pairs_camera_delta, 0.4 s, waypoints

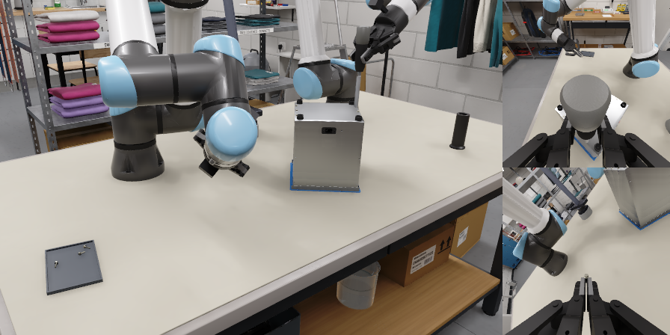R -67 -22 943, -14 10 99, 78 62 5, 2. L 289 -296 1172, -66 72 -23, -59 -31 74, 29. Camera 521, 0 -92 -39

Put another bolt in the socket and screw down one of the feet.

R: position x=+51 y=-32 z=+30 rotation rx=+15.3 ry=-6.4 rz=-19.4 grip=-2 | L: position x=+0 y=+2 z=+1 rotation rx=+0.2 ry=+0.1 rz=+0.0 grip=-10
